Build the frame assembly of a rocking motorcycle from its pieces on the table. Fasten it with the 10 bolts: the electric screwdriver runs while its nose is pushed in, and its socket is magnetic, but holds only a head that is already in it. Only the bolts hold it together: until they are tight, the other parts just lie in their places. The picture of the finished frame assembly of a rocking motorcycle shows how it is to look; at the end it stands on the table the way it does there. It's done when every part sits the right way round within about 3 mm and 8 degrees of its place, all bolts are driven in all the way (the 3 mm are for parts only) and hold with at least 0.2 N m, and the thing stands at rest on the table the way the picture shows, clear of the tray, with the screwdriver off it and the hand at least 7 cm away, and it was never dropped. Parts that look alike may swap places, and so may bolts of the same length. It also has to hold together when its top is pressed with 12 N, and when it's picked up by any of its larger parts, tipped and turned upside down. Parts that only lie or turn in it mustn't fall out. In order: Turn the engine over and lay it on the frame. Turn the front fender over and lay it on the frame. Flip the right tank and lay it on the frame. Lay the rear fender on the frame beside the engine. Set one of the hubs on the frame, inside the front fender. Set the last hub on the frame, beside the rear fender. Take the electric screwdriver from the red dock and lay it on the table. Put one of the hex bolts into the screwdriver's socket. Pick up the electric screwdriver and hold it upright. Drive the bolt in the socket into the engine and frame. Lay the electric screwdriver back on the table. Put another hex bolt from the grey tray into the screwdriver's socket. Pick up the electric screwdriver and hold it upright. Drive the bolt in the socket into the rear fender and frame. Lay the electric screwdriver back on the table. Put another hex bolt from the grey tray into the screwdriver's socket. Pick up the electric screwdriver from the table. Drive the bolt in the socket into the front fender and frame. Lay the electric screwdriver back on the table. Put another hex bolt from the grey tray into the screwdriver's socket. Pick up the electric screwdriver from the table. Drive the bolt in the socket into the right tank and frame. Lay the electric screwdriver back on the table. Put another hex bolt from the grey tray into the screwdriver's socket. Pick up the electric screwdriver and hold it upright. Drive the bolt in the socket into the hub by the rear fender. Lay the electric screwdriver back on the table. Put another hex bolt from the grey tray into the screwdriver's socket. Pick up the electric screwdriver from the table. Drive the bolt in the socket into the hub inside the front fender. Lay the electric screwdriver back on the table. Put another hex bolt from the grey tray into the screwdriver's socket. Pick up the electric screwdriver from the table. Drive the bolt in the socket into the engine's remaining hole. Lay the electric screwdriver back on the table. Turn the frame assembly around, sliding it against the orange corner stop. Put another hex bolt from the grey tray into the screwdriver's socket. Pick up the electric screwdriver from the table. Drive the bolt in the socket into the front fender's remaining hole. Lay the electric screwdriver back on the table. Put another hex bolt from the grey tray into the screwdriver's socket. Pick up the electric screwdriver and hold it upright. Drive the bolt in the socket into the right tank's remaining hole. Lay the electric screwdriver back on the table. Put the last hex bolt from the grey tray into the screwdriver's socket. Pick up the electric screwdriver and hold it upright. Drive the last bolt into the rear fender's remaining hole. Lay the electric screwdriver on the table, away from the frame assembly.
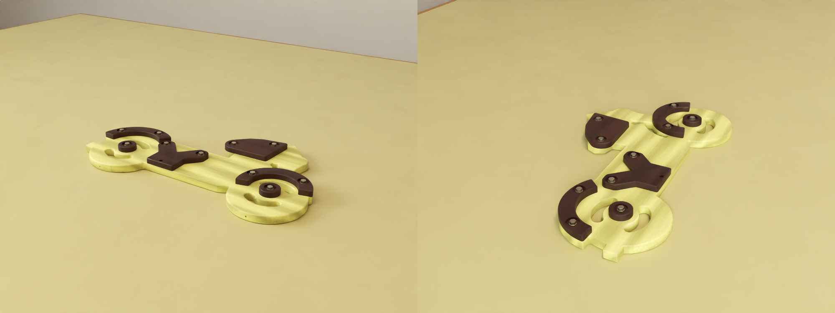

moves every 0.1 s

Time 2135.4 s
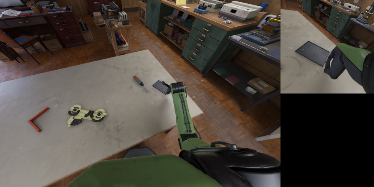C554 R557646362475596513564506576000t518541605i519554607m507545564r490543557e564626270 E495554

R509493464500511503500
R506495472500508502500
R503497485499504501500
R501499494
hold
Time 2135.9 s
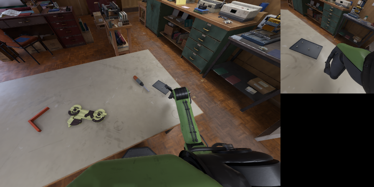C554 R560645352474595516571508570000t518541605i519554607m507545564r490543557e569628260 E495554

hold
hold
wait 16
Ri501497498
hold
hold
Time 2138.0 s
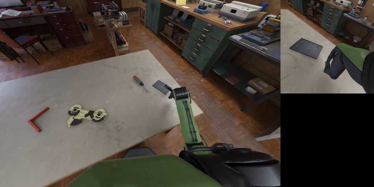C554 R560645352474595515571508570000t518541605i519554607m507545564r490543557e569628260 E495554

hold
hold
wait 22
B500500502
R496500502500499501500 B500500513
R488499506500497502500 B500500530
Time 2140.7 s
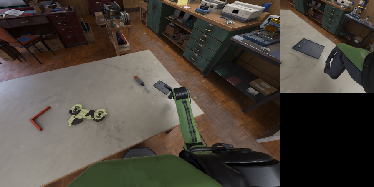C554 R558645352473595515570509570000t518541605i519554607m507545564r490543557e569628260 E495554

R478499511500494502500 B500500547
R474499512500492502500 B500500554
R479499508500493501500 B500500551
R493500502500498500500 B500500537
R510500495500503499500 B500500517
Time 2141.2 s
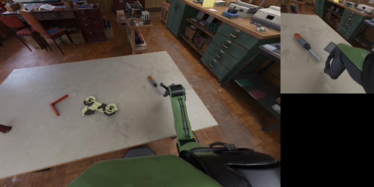C554 R551644356470595512564510576000t518541605i519554607m507545564r490543557e562628264 E495554

R523501490500507498500
R525501488501508498500
R518501491501506499500
R509500496500503499500
R503500499
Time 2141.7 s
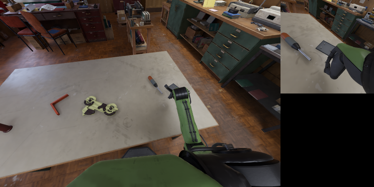C554 R560645352474595516571508570000t518541605i519554607m507545564r490543557e569628260 E495554

hold
hold
hold
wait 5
R499501501499501501500
R498504504498503502500
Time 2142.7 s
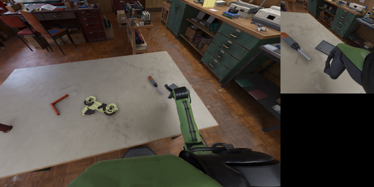C554 R560645352474595515572509569000t518541605i519554607m507545564r490543557e569628261 E495554

R496507508496505504500
R493510511494508506500
R490512513493510508500
R488513513492511508500
R487513512491510508500
